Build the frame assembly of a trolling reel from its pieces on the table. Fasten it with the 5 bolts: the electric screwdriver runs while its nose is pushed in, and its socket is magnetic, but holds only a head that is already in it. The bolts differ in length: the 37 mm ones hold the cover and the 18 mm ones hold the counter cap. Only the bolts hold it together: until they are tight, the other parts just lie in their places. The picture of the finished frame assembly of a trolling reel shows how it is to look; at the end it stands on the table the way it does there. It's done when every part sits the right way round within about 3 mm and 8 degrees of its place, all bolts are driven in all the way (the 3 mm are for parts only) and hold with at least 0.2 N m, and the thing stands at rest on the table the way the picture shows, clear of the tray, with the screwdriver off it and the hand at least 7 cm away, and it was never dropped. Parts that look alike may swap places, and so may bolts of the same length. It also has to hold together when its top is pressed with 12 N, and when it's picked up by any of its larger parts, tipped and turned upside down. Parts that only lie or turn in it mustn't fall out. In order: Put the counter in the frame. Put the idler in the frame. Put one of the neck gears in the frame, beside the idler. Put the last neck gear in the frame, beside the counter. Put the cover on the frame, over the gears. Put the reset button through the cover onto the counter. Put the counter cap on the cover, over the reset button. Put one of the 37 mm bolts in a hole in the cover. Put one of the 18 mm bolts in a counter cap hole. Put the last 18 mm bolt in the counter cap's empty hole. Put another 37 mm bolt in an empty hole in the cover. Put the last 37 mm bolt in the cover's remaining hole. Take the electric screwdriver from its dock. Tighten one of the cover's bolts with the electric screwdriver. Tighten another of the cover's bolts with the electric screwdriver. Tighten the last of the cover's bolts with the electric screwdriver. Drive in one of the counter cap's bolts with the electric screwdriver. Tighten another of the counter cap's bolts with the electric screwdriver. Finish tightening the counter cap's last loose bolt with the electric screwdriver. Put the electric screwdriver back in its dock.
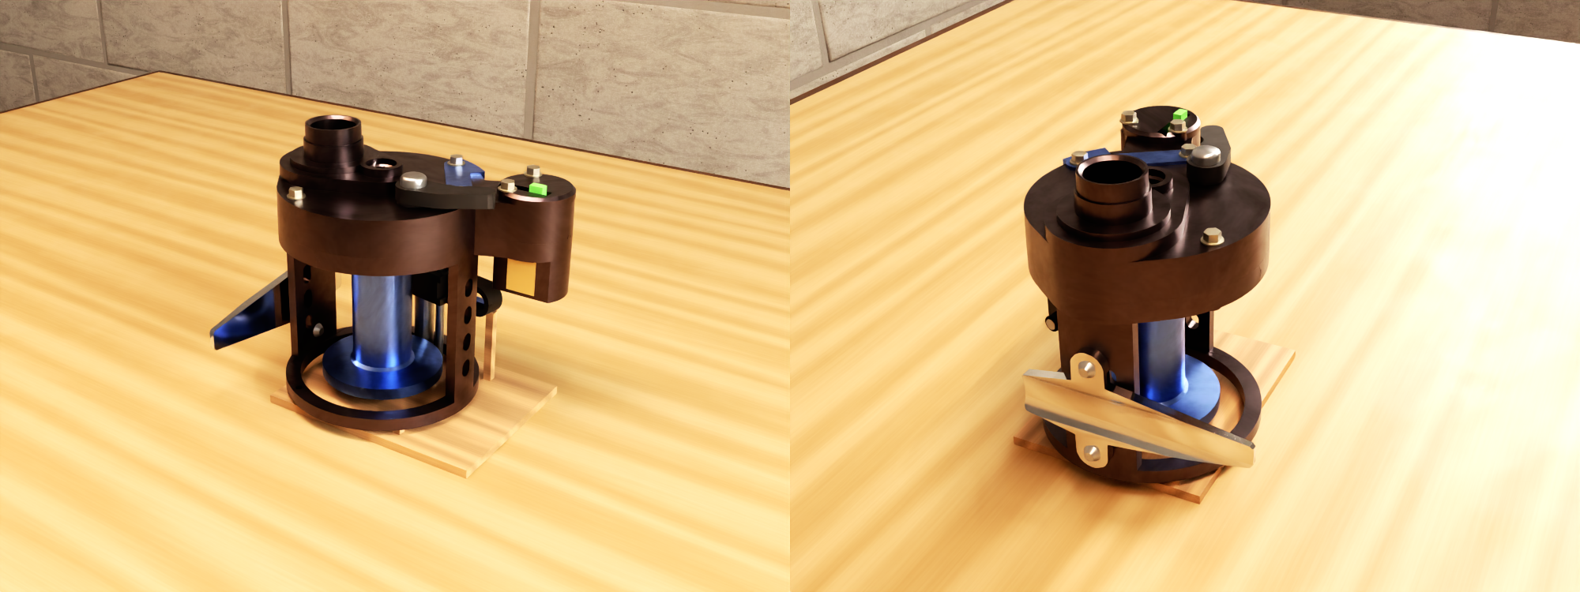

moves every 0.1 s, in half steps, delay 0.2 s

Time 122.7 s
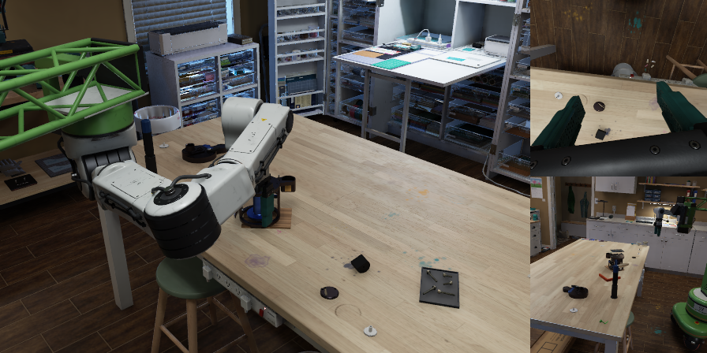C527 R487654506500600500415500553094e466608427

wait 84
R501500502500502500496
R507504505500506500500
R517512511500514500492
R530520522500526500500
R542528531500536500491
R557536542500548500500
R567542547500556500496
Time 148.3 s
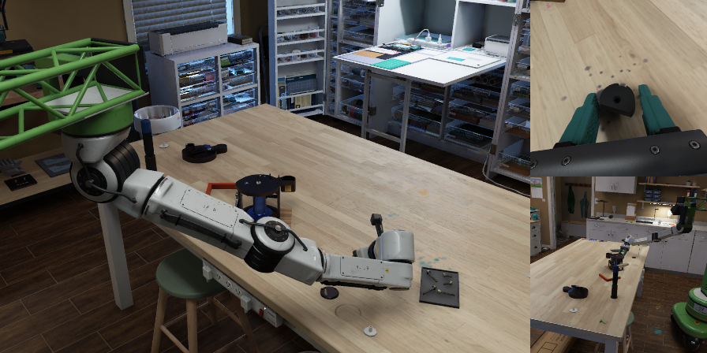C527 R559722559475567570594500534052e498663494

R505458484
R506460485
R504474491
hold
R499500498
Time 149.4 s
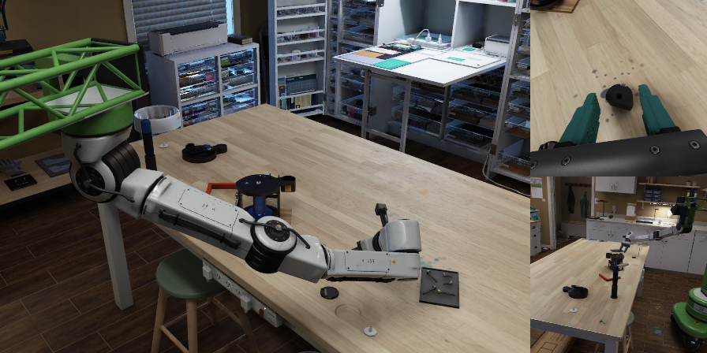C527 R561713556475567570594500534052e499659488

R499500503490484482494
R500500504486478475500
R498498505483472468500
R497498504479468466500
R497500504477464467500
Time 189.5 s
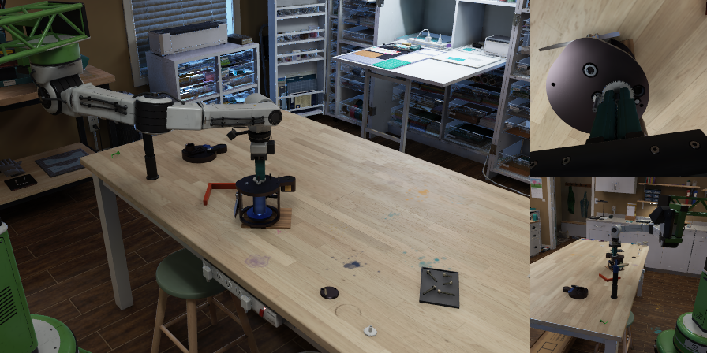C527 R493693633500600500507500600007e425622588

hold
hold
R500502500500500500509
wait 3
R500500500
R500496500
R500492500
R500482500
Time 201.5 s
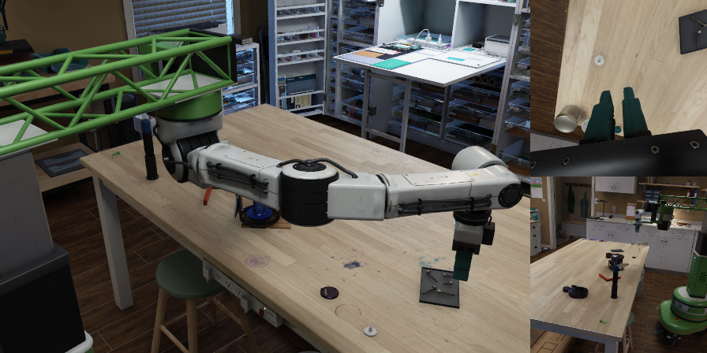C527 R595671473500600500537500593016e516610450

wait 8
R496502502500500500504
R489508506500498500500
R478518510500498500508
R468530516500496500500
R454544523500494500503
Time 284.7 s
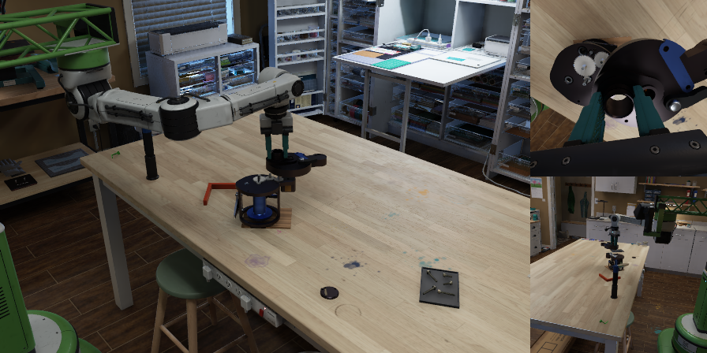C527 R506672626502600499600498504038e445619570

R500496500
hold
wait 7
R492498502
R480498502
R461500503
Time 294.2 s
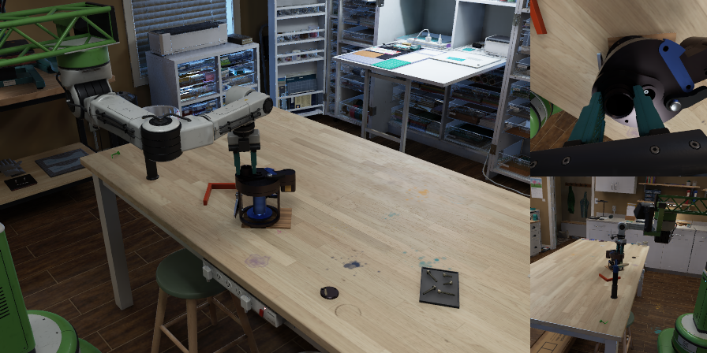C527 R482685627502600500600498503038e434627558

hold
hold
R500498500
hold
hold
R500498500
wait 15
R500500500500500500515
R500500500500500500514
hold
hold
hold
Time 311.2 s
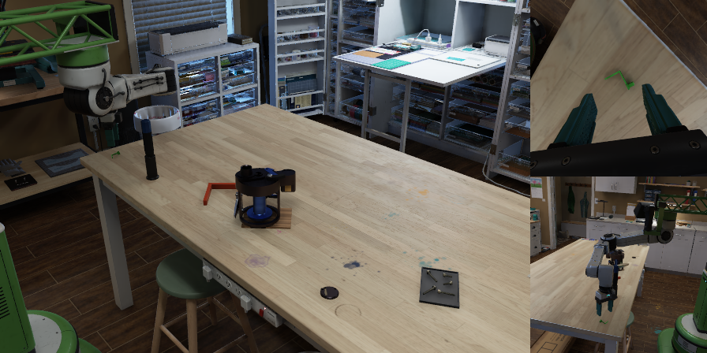C527 R343712759500600500501500600060e408635711

R502514512500562500486
R501514513500568500500
R499516514500570500495
R500516516502570499500
R502516515502570499500
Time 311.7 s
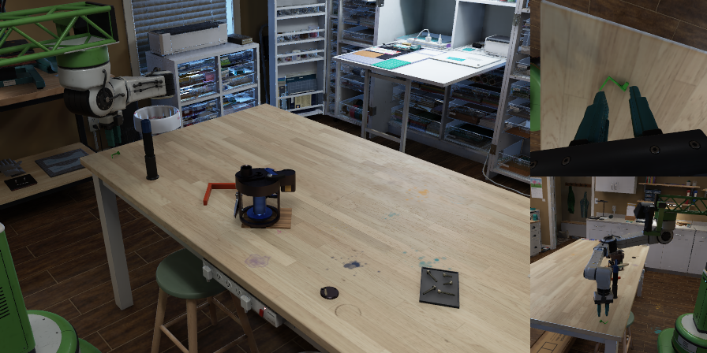C527 R343715762500600500546500589030e406639711

R502514512500564500500
R501512511500554500500
R500508509500542500500
R501506506500532500500
R502504504500518500500
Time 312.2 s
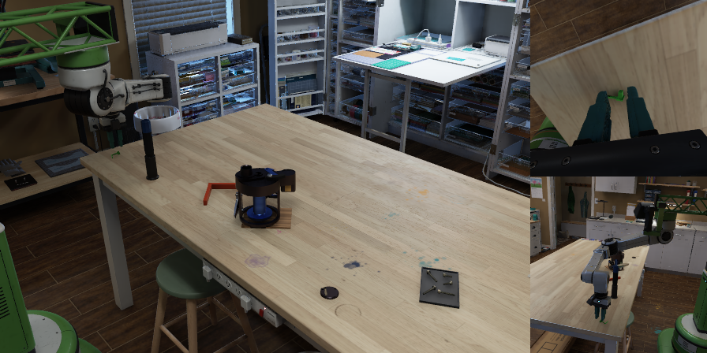C527 R343719766500600500588500548024e403641712

hold
hold
hold
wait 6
R500500500500500500496
R500504500
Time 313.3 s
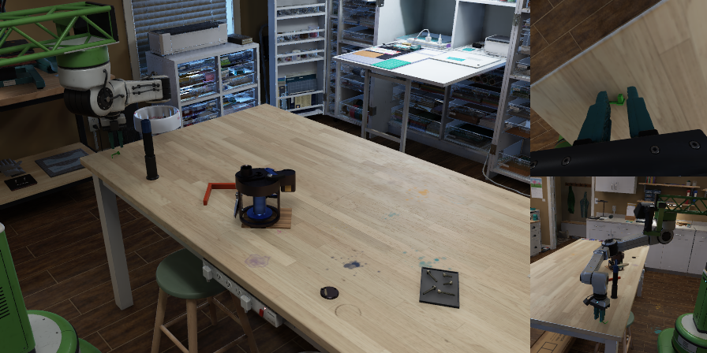C527 R344720766500600500594500535024e402642712

R499510498
R499518498502498499500
R499522498
R500520500
R501514502
R500510500
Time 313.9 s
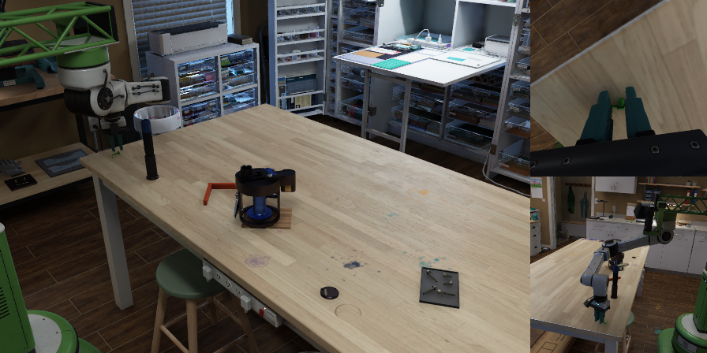C527 R343723766501600500593499536020e402644712

R502508499
hold
hold
R499498498500500500496
hold
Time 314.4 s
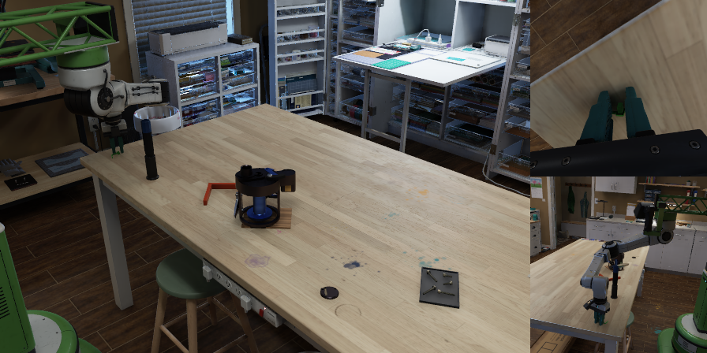C527 R344726766501600500593499536020e401645712

R500500500500500500496
hold
R500500500500500500505
R500498500500500500505
hold
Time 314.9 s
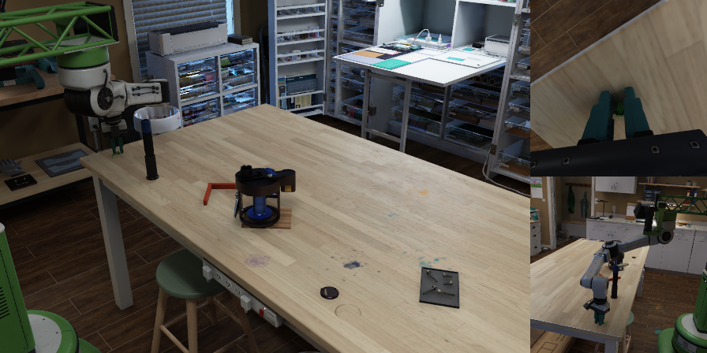C527 R344726766501600500593499536016e401645712

hold
hold
R499500498500500500497
hold
R500500500500500500497
hold
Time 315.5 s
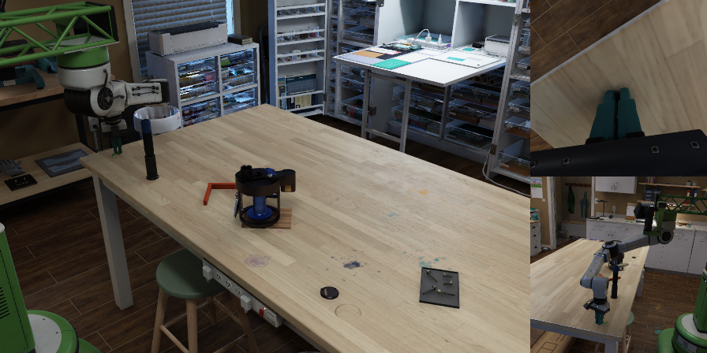C527 R344726766501600500593499536007e401645712

hold
hold
hold
R500498500500500500505
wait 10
R499500498
hold
R500498500500498500500
R500496500500496500500
R499494498500486500500
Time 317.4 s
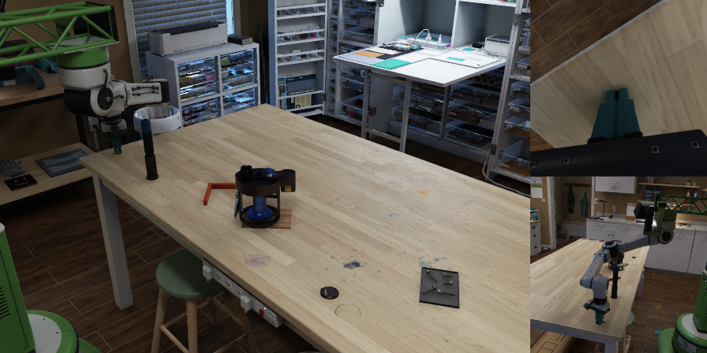C527 R344726766501600500593499536005e401645712

R496494497500470500500
R496494497500454500500
R495496496498440501500
R495496496498432501500
R495498496500430500500
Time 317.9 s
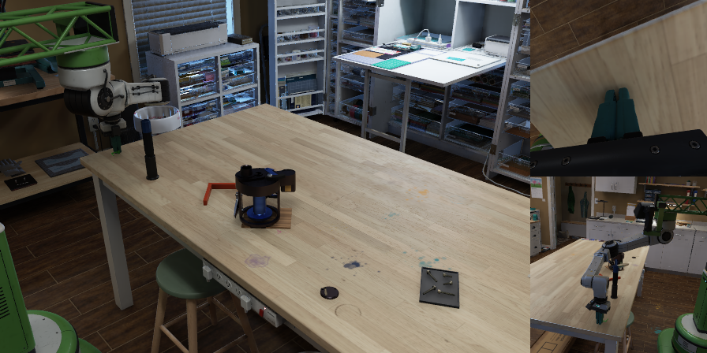C527 R343725766501600500584499554005e401644712

R497498495500430500500
R499500494500430500500
R499500494500430500500
R499500494500430500500
R499500494500434500500
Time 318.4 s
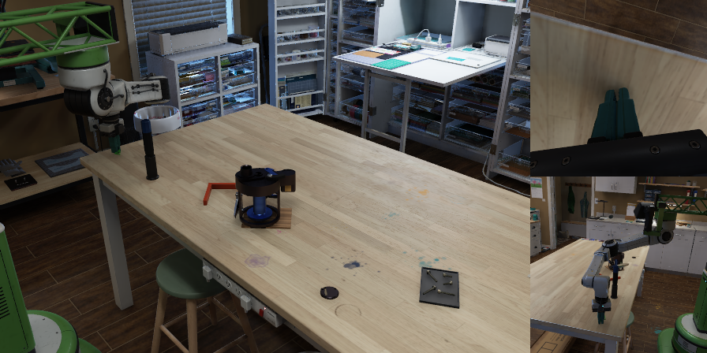C527 R342725765500600500537500593005e401643712

R499502494500446500500
R500504496500460500500
R501506497500478500500
R501504497500490500500
hold
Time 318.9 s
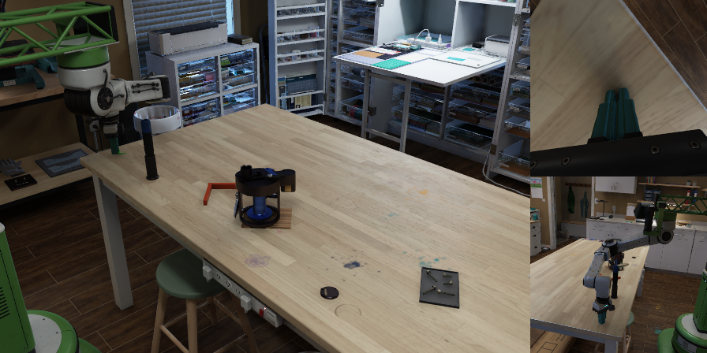C527 R342725763500600500485500599005e402642712

R500500500
hold
hold
hold
R499500498500500500515
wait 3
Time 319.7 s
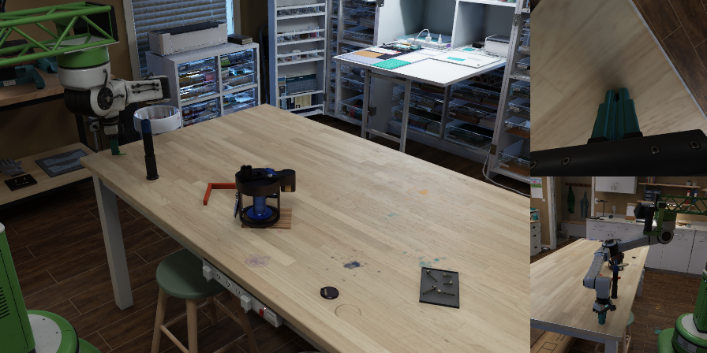C527 R342726763500600500481500598005e402643712

hold
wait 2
R500496500
R500492500
R501486502
R501482502
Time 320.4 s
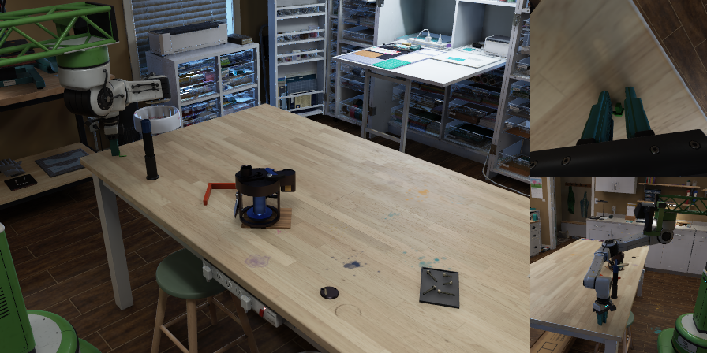C527 R342726763500600500481500598020e402643712

R498480501
R497480499
hold
hold
hold
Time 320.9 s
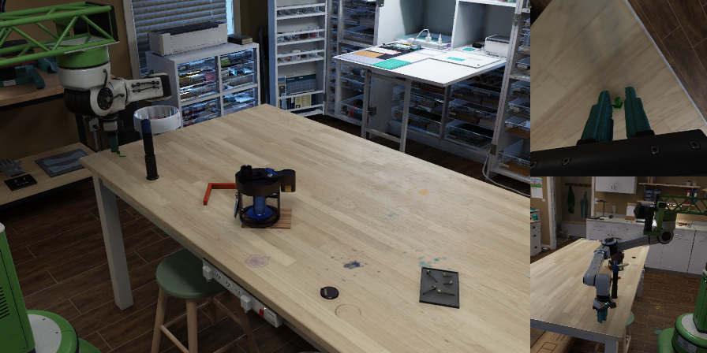C527 R342722763500600500481500598020e403640712

R500498500
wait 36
R502500499500502500500
R502500499501508497500
R502500499502516495504
R500498500502526492500
R502496499503536489500
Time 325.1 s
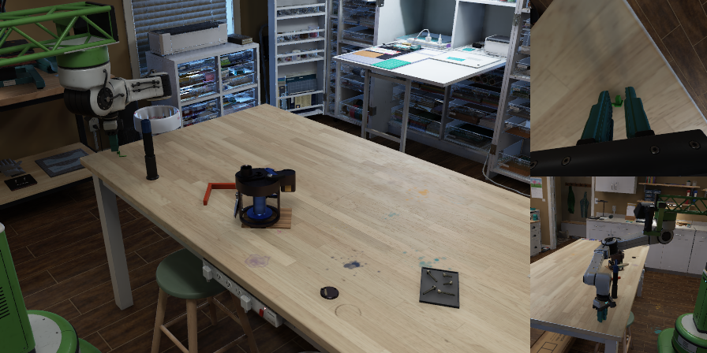C527 R342721763501600500483500599020e403640712

R502496499506546485500e482496508
R502496499509554484505
R502498499513558482500
R504496500514560481497
R504496500514560481500
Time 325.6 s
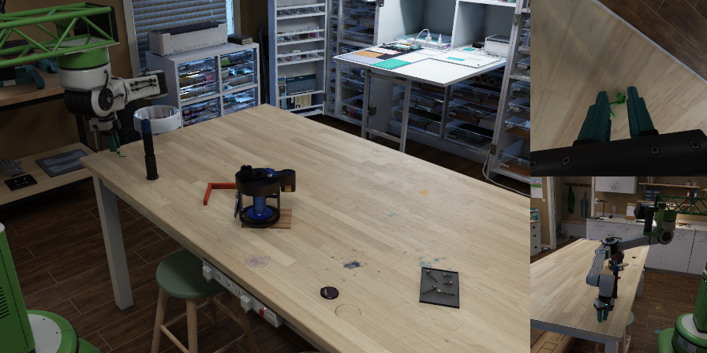C527 R342721763512599502518495598025e399639714

R503494501517560481507
R502496499520558482500
R502496499523558480500
R503496501524558482500
R503496501527556483500
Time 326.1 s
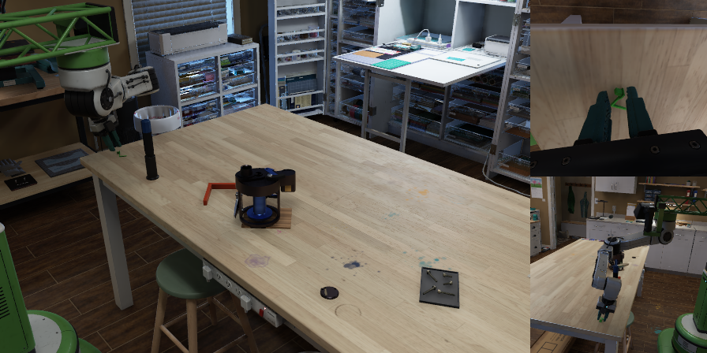C527 R343720763531595505563476574022e390636717

R504496500530556484500
R504494498532554483500
R502494499532554484500
R502494499535552485500
R502494499537550484500
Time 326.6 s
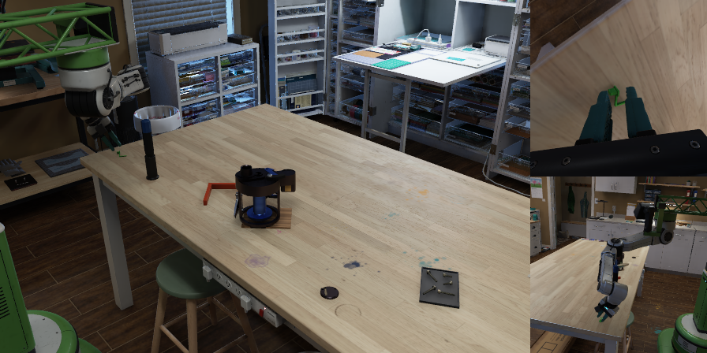C527 R344719763548587508583451526022e381636718

R502494499539550483504
R502494499541548484500
R502494499542546486500
R502492499544544485500
R500492500547544486500
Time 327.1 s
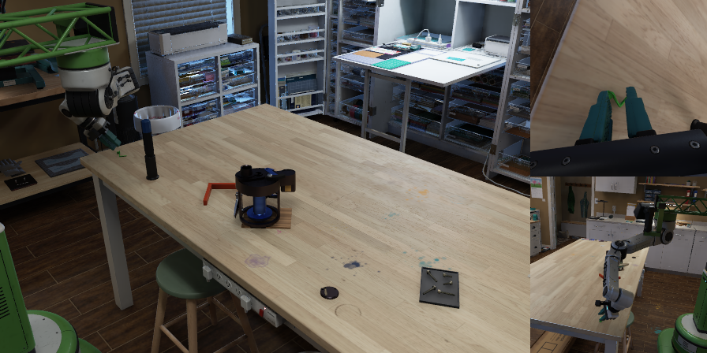C527 R345718763564576510575441469022e371637719

R500494500547542486500
R502494499550540486500e456506495
R502494499551538485500
R502492499551536485503
R502498499548532487500
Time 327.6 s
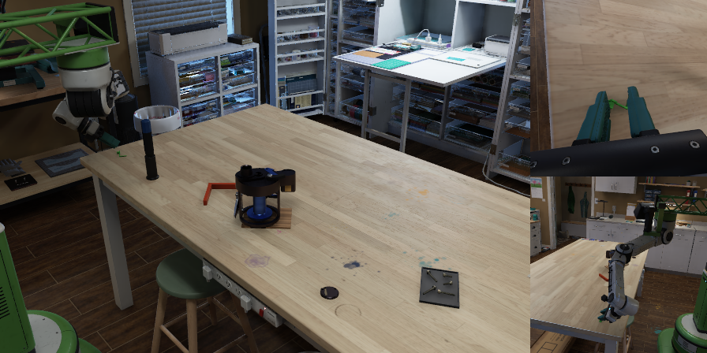C527 R345716763577562512547457423026e361640718

R500498500546528488500
R499502498538522490500
R499504498530516492503
R502506499520510496495
R500506500511506499500
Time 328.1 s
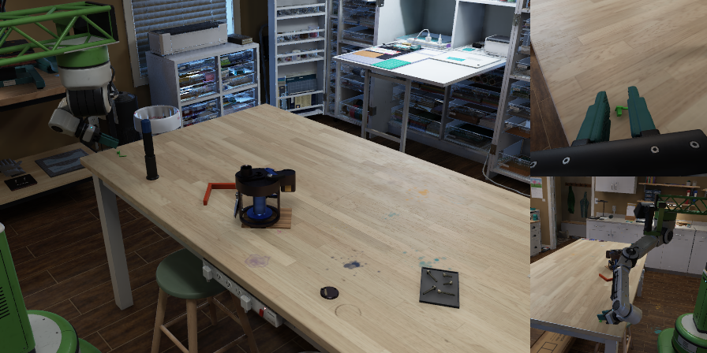C527 R345715763587548512519490402029e352644715

hold
R500500500502500499500
hold
hold
hold
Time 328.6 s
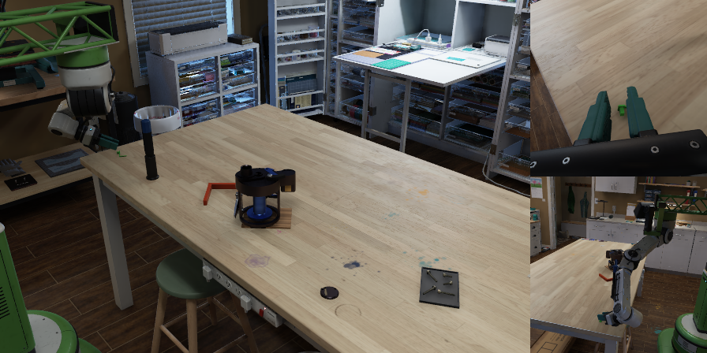C527 R345717763588545512514500401024e350645714

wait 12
R500502500500500500503
R500506500500502500500
R500510500500502500497
R500516500500502500500
R499520498500502500500
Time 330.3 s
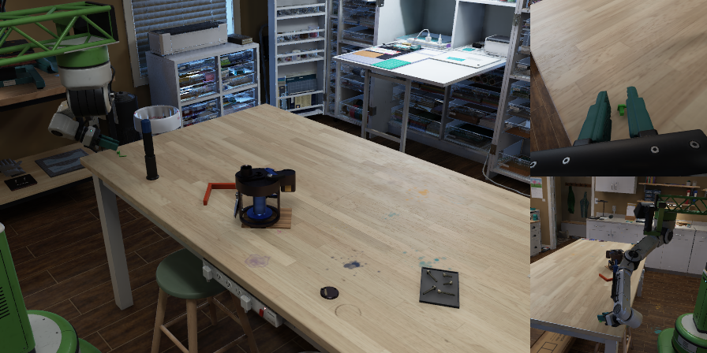C527 R345717763589545512513500401024e349646714

R499520498498502501500
R500514500500502500500
R500508500500502500500
hold
hold
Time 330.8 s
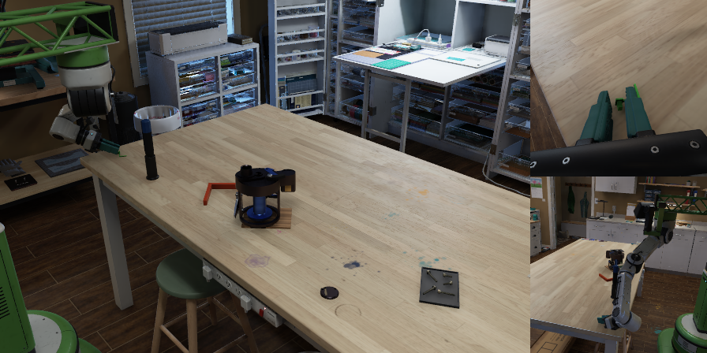C527 R346722763589545510511500401021e346650712

hold
hold
R500498500
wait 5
R500500500
R500502500
R499504498
R499504498
R500504500
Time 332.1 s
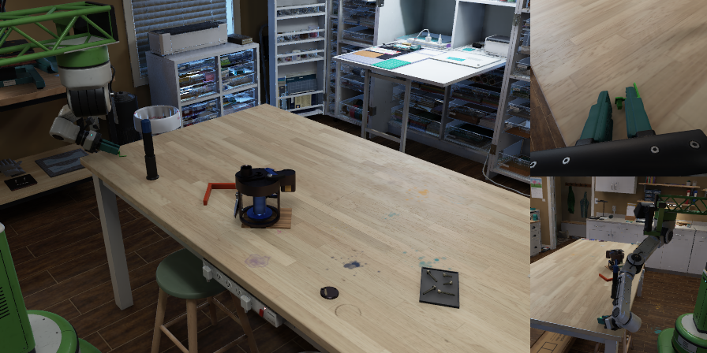C527 R345722763589545510511500401021e345650711

hold
R500502500
R500504500
hold
R500500500
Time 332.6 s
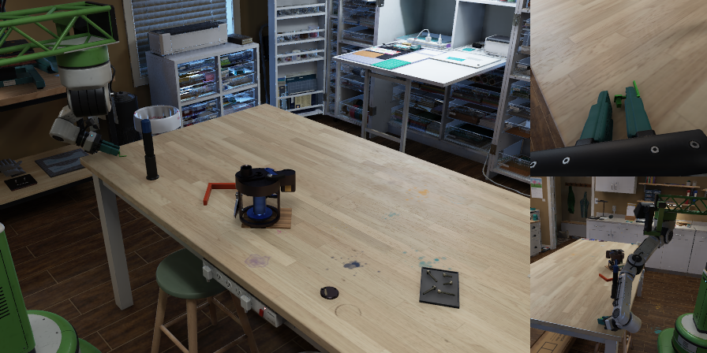C527 R345723763589545510511500401021e344651711

hold
hold
hold
hold
hold
hold
R500500500500500500479
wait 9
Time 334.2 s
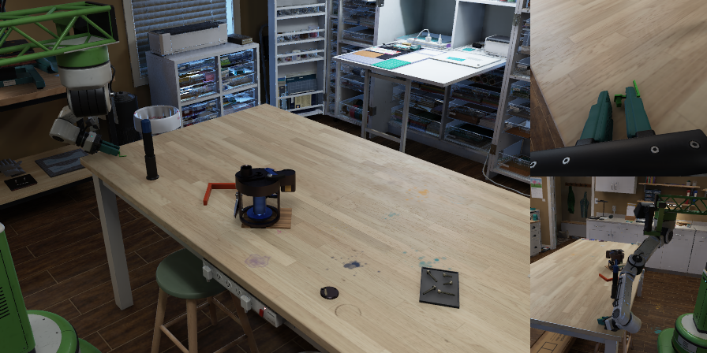C527 R345723763589545510511500401017e344651710

hold
hold
hold
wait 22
R502498499
R502492499
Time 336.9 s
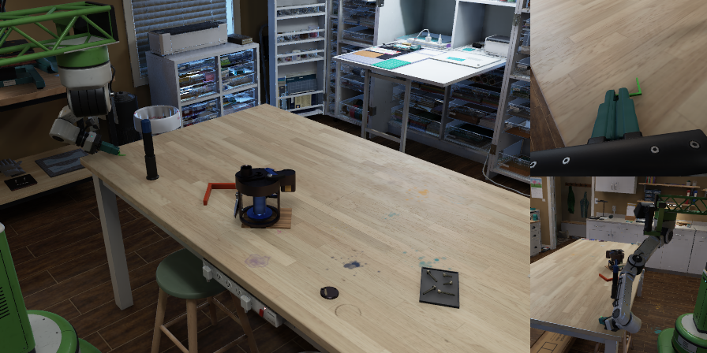C527 R345723763589545510511500401004e344651710

R504484498
R504472495498498501500
R511462491494498501500
R522450486490496503500
R531442478486494503500e567434529
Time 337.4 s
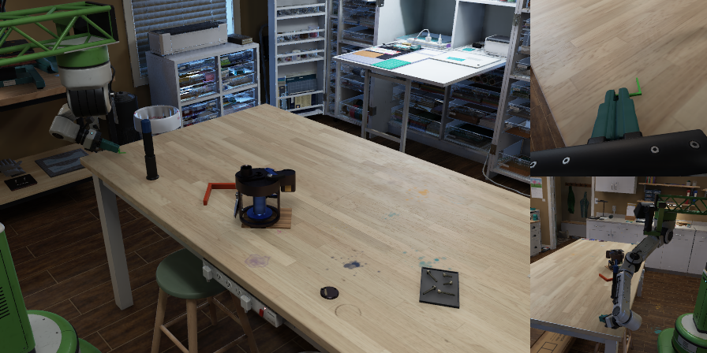C527 R346719762588545510512499401004e347649712

R544436469480490502500e570414528
R555432458476490502500
R561430453472488504500
R562426452471486505500e587410504
R562424452470486503500e567390497
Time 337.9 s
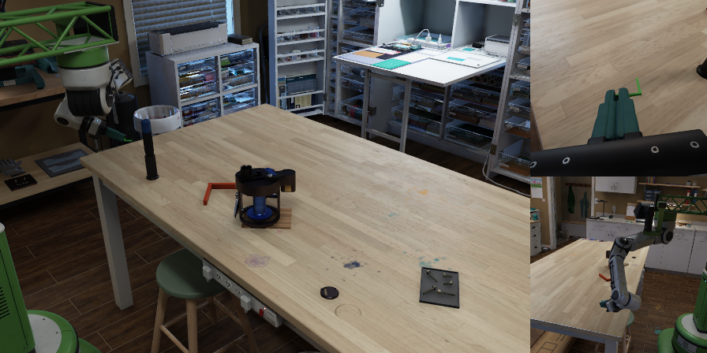C527 R357704755586549510521484404004e366631719

R564426451470486503500e562390488
R562432450471486505500
R561432448471484505500
R562424450472484504500
R563430449472484504500
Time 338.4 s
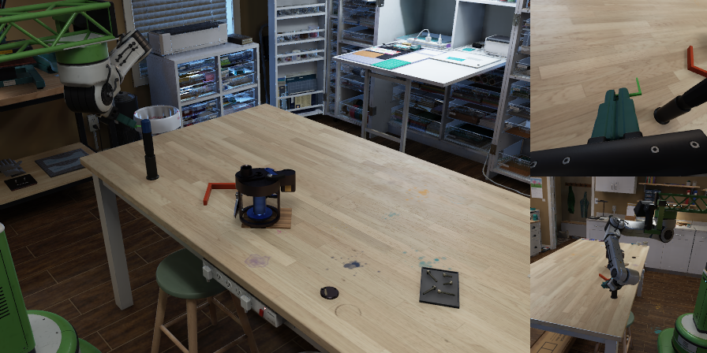C527 R373685742583555509535461415004e386606718

R565430448471482505500
R565432448472482507500e577430437
R564440446472482507500
R568452444471480505500e575448429
R571460442471478505500e581458428
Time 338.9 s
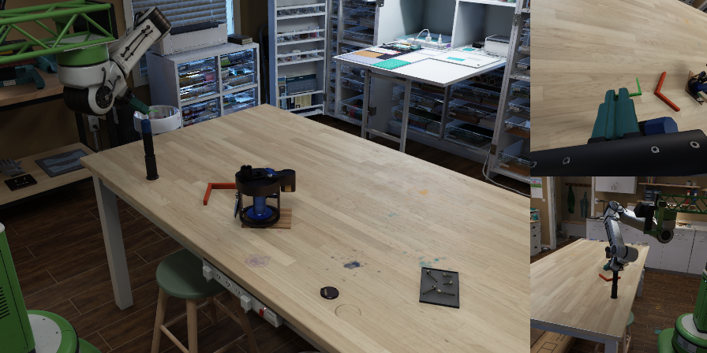C527 R389668729579561508550444434004e407586707

R575476441469476506500e593482424
R580486438467474507500
R583494436467474507500e594500405
R581498432467472507500e592504397
R580502430467472507500e590516386
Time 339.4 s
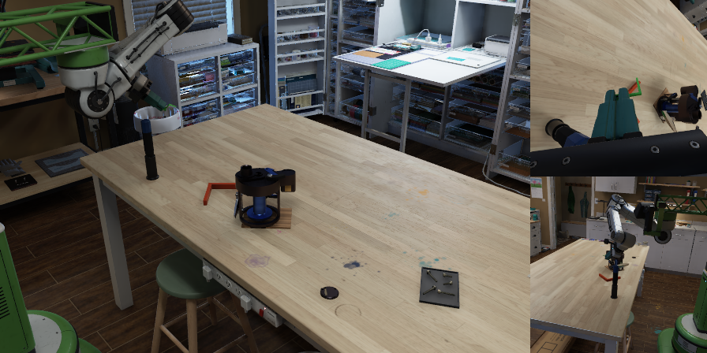C527 R409660713574567506564433464004e428577686

R580502430467470507500e579512374
R584504433468470508500e569512361
R586504436470470508500e563522349
R586506436470470508500e548524343
R588504436470468508500e534528337
